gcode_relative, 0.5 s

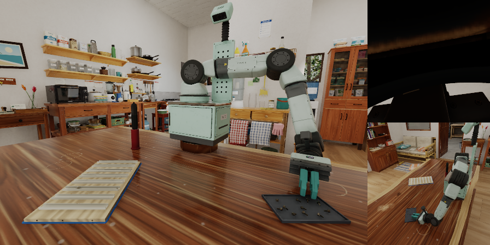R 229 453 28, 93 -1 -36, 1 100 0, 11. Camera 739 405 270, -82 -55 -16, -56 83 1

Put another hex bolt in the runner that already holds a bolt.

G91 G1 X0.2 Y0.0 Z-5.9
